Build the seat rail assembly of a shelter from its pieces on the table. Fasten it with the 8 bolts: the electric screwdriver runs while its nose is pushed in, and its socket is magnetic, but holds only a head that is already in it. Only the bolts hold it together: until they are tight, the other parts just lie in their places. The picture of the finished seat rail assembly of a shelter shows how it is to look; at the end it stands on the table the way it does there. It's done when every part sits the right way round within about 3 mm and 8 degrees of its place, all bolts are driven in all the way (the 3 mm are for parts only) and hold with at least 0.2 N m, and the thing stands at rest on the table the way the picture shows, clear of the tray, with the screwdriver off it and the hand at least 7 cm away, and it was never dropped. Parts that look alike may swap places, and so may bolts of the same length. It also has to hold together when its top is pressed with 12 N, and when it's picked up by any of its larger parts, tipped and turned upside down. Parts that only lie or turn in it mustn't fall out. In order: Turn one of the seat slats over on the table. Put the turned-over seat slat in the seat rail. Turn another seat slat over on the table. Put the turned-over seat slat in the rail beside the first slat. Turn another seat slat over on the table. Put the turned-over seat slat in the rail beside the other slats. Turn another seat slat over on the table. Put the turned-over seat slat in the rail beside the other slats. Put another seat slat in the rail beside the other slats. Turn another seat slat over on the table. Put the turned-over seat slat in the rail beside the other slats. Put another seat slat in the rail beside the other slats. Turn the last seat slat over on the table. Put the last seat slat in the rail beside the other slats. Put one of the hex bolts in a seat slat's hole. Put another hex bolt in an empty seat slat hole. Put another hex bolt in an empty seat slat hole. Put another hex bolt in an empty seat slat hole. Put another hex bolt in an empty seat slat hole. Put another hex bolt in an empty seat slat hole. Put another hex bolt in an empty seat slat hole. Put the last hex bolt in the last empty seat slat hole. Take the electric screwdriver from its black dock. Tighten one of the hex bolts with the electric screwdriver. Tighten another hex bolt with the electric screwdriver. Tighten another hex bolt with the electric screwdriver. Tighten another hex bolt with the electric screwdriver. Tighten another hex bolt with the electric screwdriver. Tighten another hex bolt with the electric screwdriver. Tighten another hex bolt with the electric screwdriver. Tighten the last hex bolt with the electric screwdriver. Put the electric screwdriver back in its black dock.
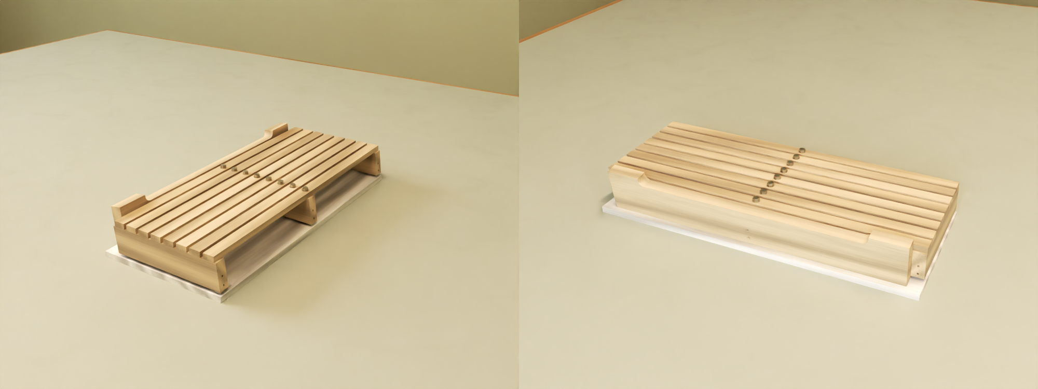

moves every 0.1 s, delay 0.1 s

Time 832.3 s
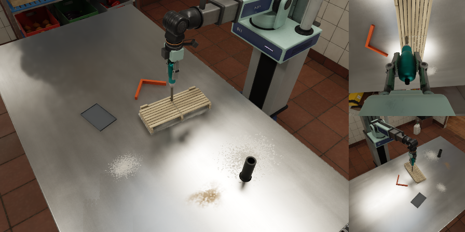C549 R503696479495600498548500412034e524643497

hold
hold
R501503500
R501504500
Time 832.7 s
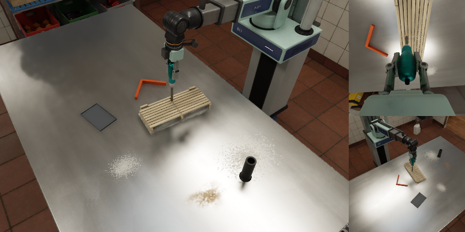C549 R503696479495600498548500412034e524643497

hold
R500504500
R500504500
hold
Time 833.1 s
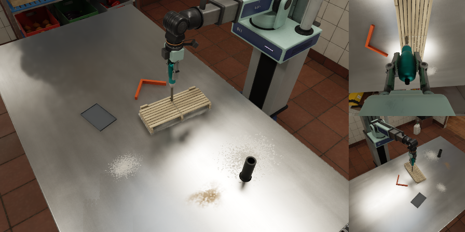C549 R503696479495600497548500412034e524644497

R500505500
hold
hold
hold
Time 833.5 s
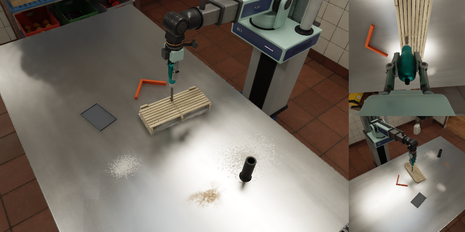C549 R503697479495600497548500412034e524644497

hold
hold
R501505499
hold
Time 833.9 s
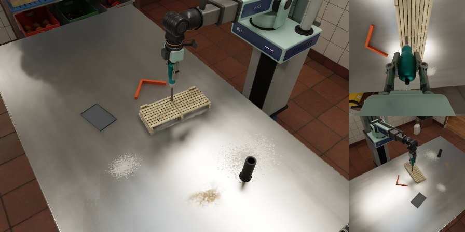C549 R503697479495600497548500412034e524644497

hold
R500504500
hold
R500504500
